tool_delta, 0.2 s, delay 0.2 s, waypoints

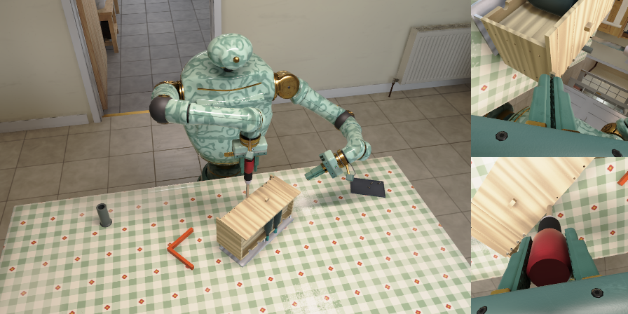R 57 985 1039, 0 100 -1, -98 0 -19, 36. L 294 1103 1123, -84 51 -16, -49 -86 -15, 2. Base. Camera 1318, 1 67 74, 100 -1 0

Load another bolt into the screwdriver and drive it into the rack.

R500500504500499501464 L507528525489502538499 B500501500
